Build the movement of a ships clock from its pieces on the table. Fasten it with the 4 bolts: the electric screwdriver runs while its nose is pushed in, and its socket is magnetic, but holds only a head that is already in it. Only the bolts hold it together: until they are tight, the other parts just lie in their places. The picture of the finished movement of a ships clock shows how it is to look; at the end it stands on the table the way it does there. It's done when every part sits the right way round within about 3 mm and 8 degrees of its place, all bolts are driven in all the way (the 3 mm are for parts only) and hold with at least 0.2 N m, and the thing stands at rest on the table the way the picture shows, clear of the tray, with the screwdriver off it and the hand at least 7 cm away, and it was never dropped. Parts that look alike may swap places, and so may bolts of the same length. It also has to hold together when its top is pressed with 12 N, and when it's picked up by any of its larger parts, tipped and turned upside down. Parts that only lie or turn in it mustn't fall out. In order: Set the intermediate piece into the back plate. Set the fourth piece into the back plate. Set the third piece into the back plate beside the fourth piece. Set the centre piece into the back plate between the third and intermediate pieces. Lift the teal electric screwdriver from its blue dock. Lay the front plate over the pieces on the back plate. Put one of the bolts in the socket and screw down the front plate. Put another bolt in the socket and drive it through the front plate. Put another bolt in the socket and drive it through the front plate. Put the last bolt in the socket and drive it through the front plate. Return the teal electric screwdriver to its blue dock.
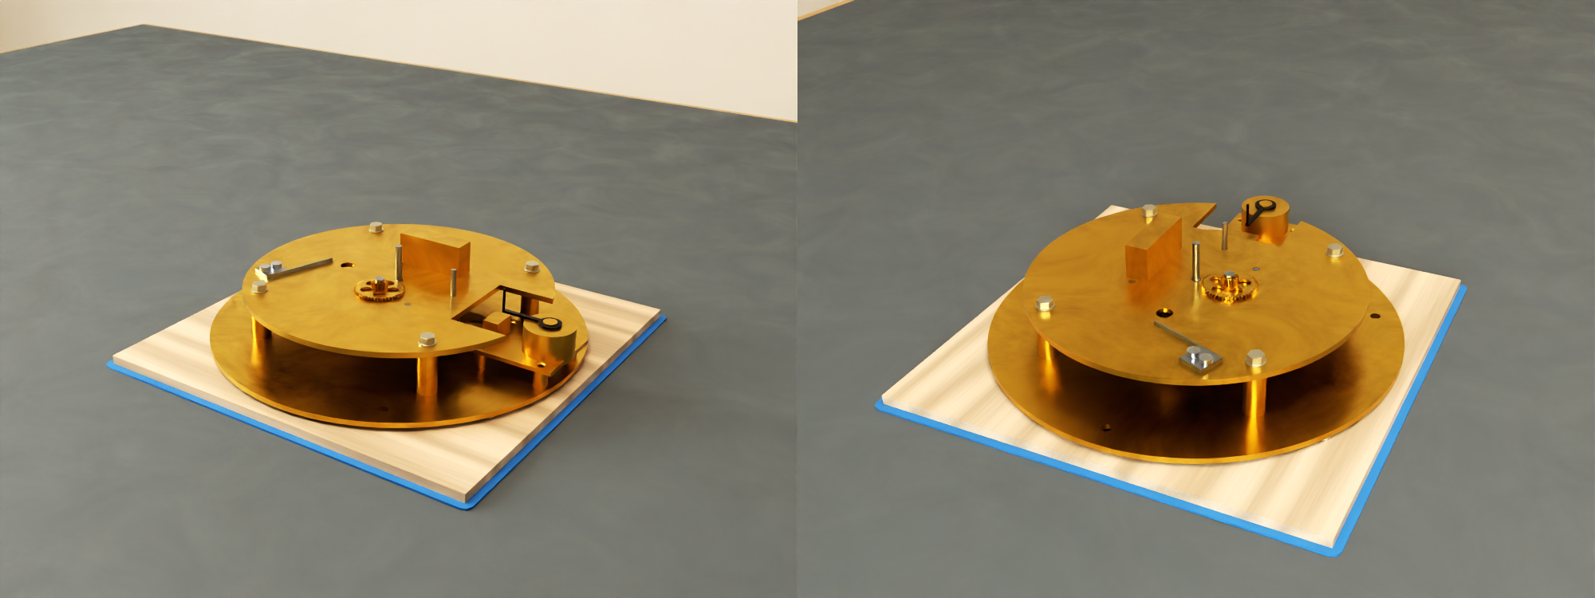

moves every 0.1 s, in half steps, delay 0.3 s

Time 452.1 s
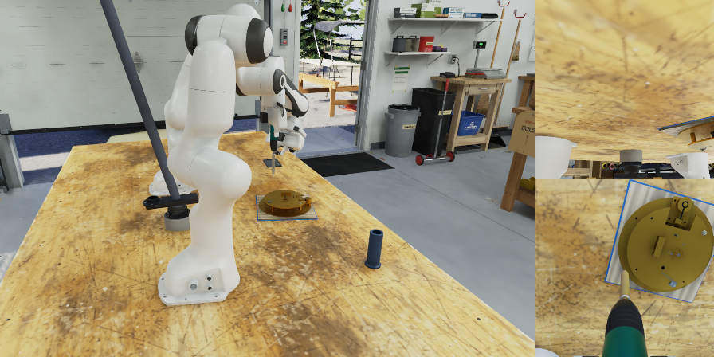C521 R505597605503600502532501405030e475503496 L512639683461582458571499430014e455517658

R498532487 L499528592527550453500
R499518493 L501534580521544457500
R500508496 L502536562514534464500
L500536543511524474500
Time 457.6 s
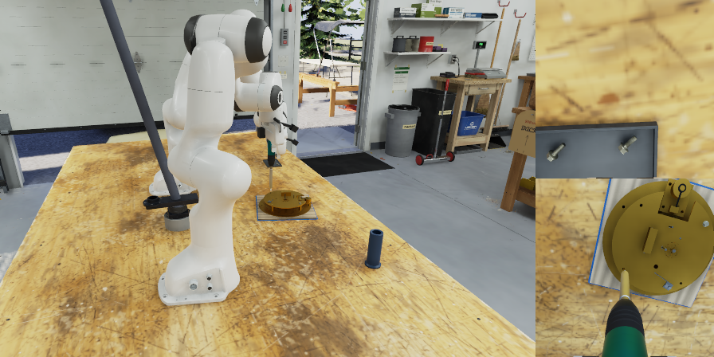C521 R504607600503600501532500405030e476503496 L512652714500600500519500402014e452517665

hold
hold
hold
hold
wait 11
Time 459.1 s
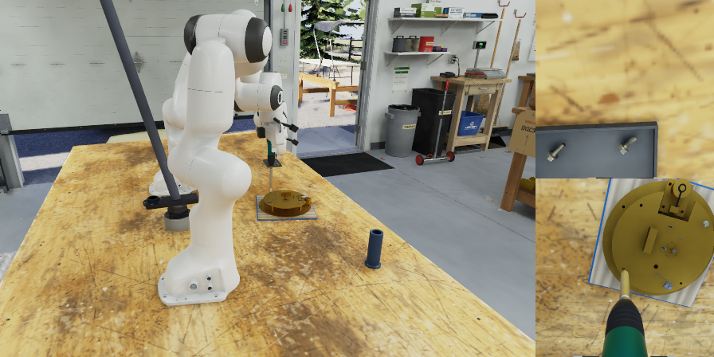C521 R504607600503600501532500405030e476503496 L512652714500600500519500402014e452517665

hold
hold
hold
hold
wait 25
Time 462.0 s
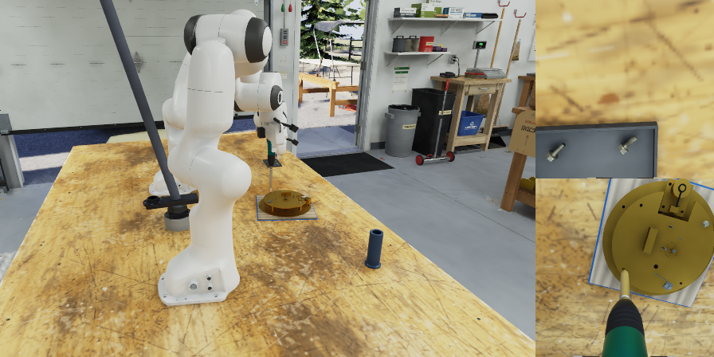C521 R504607600503600501532500405030e476503496 L512652714500600500519500402014e452517665

hold
hold
hold
hold
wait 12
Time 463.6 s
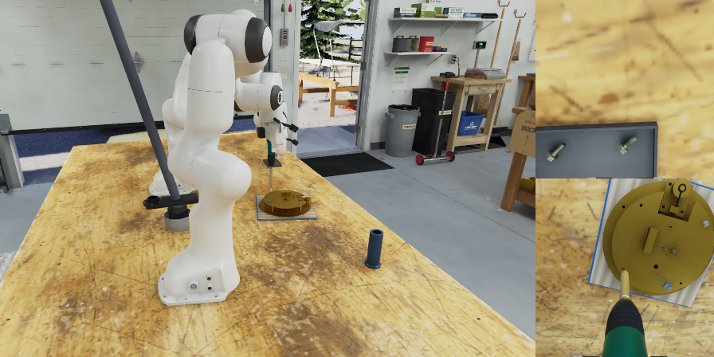C521 R504607600503600501532500405030e476503496 L512652714500600500519500402014e452517665

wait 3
R499502502 L500496500500502500500
R499504502 L498490504500506500497
R499508502 L495484513500516500507
R498510504 L491482522500528500500
R498512504 L486482536500544500500
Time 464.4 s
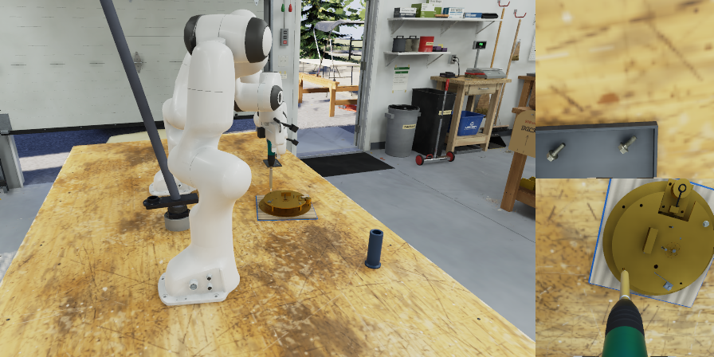C521 R504608600503600501532500405030e476504497 L512652714500600500517500402014e451516665

R501510503 L485486546500556500500
R502510501 L483496550500556500500
R501510498 L485508542500550500500
R499512497 L489518530500536500500
